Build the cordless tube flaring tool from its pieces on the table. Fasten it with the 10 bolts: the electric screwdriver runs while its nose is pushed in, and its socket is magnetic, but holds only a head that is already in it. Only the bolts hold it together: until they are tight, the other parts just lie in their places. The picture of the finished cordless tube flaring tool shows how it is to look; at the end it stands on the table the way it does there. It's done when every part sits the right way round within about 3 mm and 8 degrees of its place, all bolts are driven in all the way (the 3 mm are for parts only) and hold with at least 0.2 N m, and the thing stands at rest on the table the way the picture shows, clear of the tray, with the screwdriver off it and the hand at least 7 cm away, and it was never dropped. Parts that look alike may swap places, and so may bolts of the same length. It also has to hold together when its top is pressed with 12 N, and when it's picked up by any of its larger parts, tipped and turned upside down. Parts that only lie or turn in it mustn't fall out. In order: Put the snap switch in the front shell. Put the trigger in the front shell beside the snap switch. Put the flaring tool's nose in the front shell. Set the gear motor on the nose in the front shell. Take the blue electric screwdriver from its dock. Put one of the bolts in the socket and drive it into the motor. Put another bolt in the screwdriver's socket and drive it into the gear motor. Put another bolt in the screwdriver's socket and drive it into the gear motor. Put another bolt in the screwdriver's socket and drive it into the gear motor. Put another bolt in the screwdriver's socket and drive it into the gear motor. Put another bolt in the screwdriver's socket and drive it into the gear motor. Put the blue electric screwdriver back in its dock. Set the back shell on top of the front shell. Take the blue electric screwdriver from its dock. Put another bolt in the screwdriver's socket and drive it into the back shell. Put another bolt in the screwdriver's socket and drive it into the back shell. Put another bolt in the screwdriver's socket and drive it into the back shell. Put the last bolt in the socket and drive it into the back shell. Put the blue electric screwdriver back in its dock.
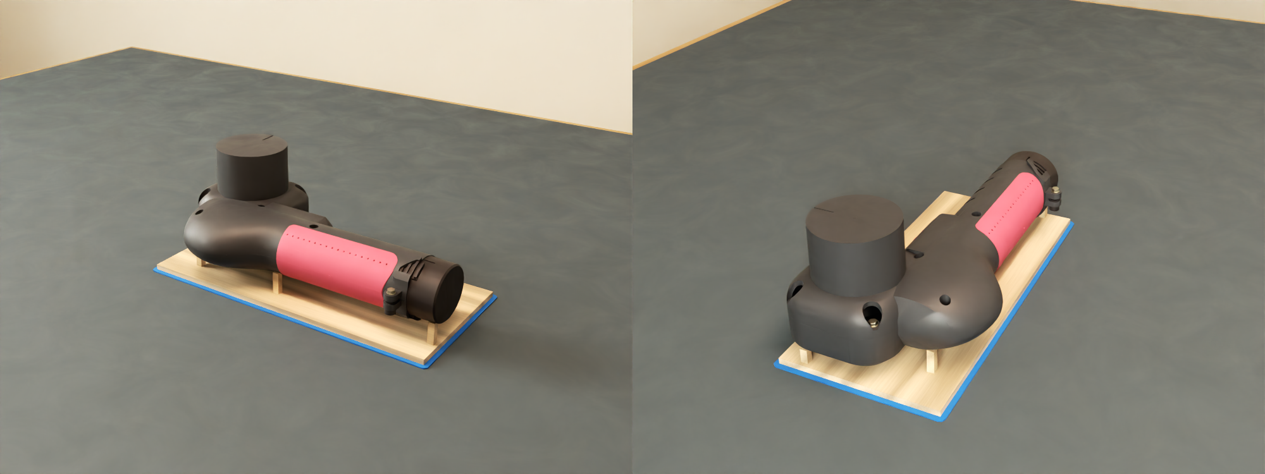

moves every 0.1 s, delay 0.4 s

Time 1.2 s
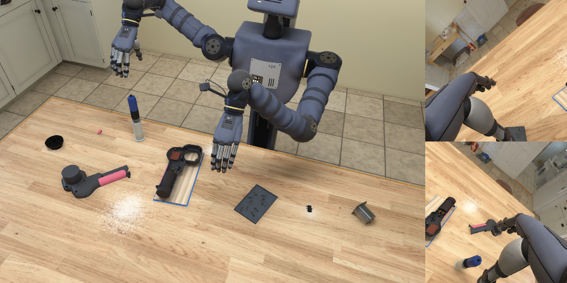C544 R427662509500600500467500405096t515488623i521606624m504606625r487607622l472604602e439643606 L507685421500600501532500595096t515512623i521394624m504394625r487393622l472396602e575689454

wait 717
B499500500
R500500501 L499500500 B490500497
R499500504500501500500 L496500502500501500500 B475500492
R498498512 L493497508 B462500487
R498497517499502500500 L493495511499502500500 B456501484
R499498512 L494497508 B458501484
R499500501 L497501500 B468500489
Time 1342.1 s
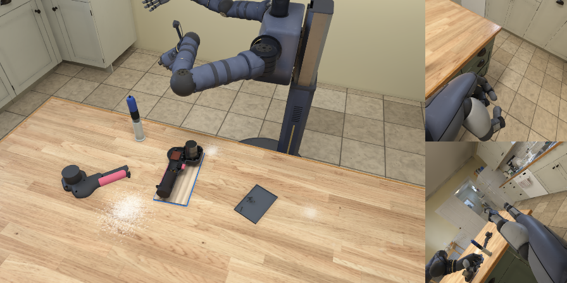C544 R432670676526507404404497474048t569588587i534646594m506656599r477648593l451624582e511687695 L442710595490570570586471541004t518467606i518439608m506457574r490460566l479461560e469669492

L500500500 B554500500
B546500500
B535500500
B522500500
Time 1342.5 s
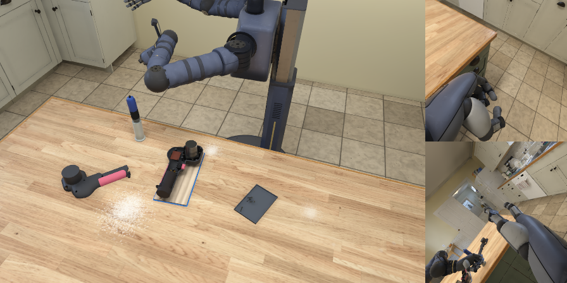C544 R407671683526507404404497473048t569588587i534646593m506656599r477648593l451624582e486687701 L417710601490571570586471542004t518467606i518439608m506457574r490460566l479461560e444669498

B509500502
R501498495500499501500 L503498496500499500500 B501500510
R494498487500498501500 L502498488500497500500 B499500525
R485499475500495500500 L499500477500495500500 B499500542
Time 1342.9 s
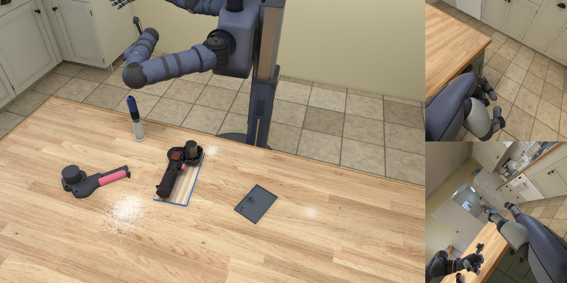C544 R390672687526506404404497473048t569588587i534646593m506656599r477648593l451624582e471686705 L401711605490571570586470542004t518467606i518439608m506457574r490460566l479461560e429669503

R480500465501494499500 L498501469500494500500 B500500555
R482500463501494500500 L500501470500494500500e515497480 B500500564
R495484461503491507500e477450458 L503500478500495500500 B500500567
R505497482500497500500e502517501 L504499488 B500500565
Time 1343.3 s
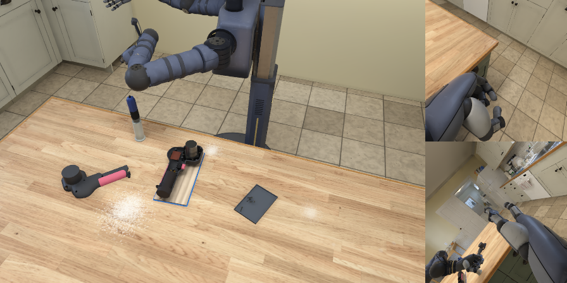C544 R382671672537506407407496463048t569588587i534646593m506656599r477648593l451624582e458683696 L401710592482571568581471551004t518467606i518439608m506457574r490460566l479461560e438669492

R499508503499503496500i500500501 L503498497 B500500558
R495512519e499487497 L497499510500501500500 B500500547
R498501525499504499500e504505514 L494500518500503500500 B500500532
R505501530500505499500 L493501521500505500500 B500500516
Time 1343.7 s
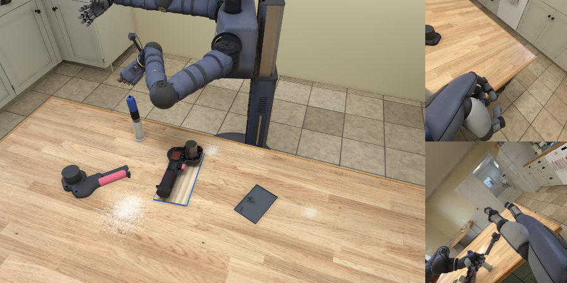C544 R368668625561510422422494438048t569588587i534646593m506656599r477648593l451624582e434674667 L406710555465571561564470571004t518467606i518439608m506457574r490460566l479461560e466669469

R508503539500507500500 L491500527499506500500
R506501538500506500500e514524536 L491499528499506500500
R504501526500504499500 L494499519500504500500e488499510
R503500511e506506512 L498499507501502500500
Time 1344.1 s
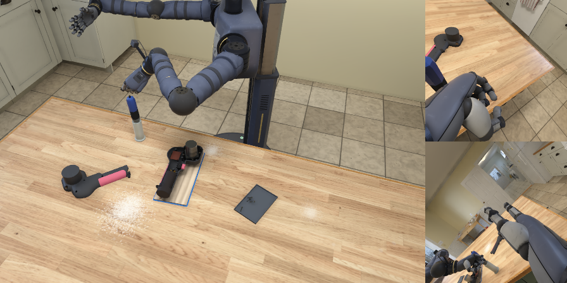C544 R364671616565507425425497434048t569588587i534646593m505656599r477648593l451624582e429680664 L408710547461571559560470575004t518467606i518439608m506457574r490460566l479461560e475669466

Le498498501
hold
hold
hold
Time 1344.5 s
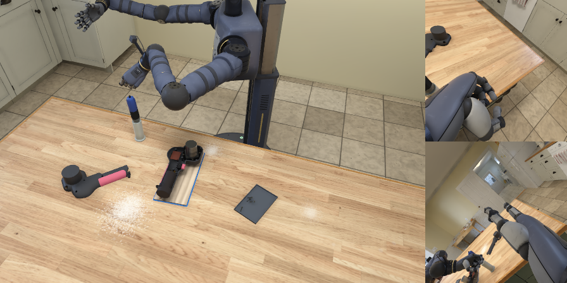C544 R365672629560507420420497440048t569588587i534646594m505656599r477648593l451624582e433687674 L406710556465571561564471571004t518467606i518439608m506457574r490460566l479461560e469669470

hold
hold
hold
hold
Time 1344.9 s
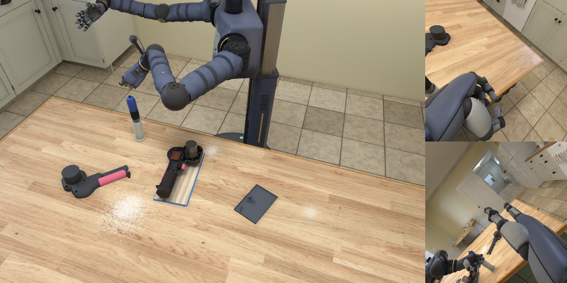C544 R366671629560507420420497440048t569588587i534646594m505656599r477648593l451624582e433686675 L406710556465571562564470571004t518467606i518439608m506457574r490460566l479461560e469669471

hold
hold
hold
hold
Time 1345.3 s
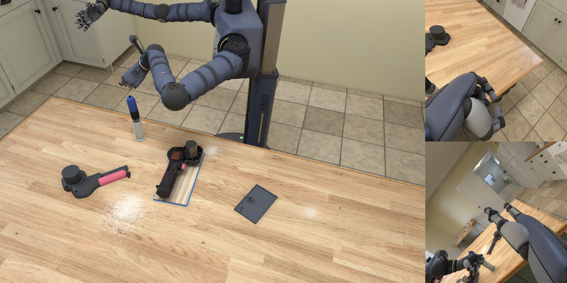C544 R366671628560507420420497440048t569588587i534646594m505656599r477648593l451624582e433686675 L406710556465571562564470571004t518467606i518439608m506457574r490460566l479461560e469669471

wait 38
Lt500502503i499497504m500500503
Lt500512512i499486514m499499516
Lt501529518i501470518m499482539
Lt500536514i503465511m498449546
Lt499529506i504473502m501444534
Lt497518499i505485498m501456513
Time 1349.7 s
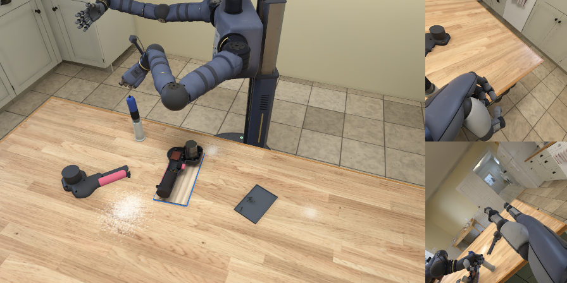C544 R366671628560507420420497440048t569588587i534646594m505656599r477648593l451624582e433686675 L406710556465571562564470571006t518468608i518437611m506457576r490460566l479461560e469669471

Lt497510498i504493499m502478501
hold
hold
hold
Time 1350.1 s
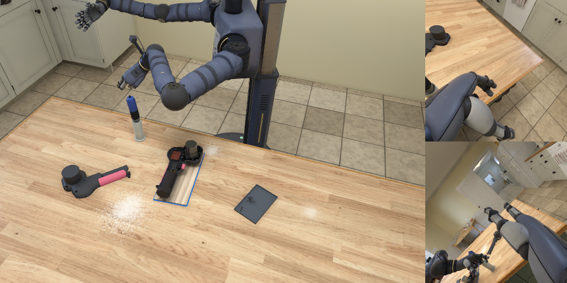C544 R366671628560507420420497440048t569588587i534646594m505656599r477648593l451624582e433686675 L406710556465571562564470571092t517507624i521397625m505403626r490460566l479461560e469669471

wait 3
L499500498499501499500t500495502i500505501m500505500
L496501493498502498500
L491502486495504497500i500506501
R500500500 L486505477492508495500t500495501i500504500m500504500
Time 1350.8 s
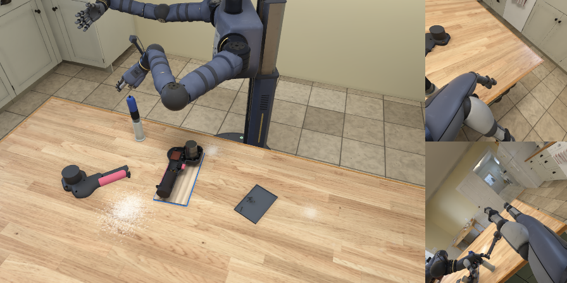C544 R366671628560507420420497440048t569588587i534646594m505656599r477648593l451624582e433686675 L406710556465571562564470571096t515513623i524394624m506394626r490460566l479461560e469669471

L481507470490510494500t500496500m500504500
L476508464489512493500t500496500m500504500
L474509461489513492500t500495501i500502500r500500499l500500499
L475509458489514493500t500487502i500507501m500506500r500500497l500500498e503494498
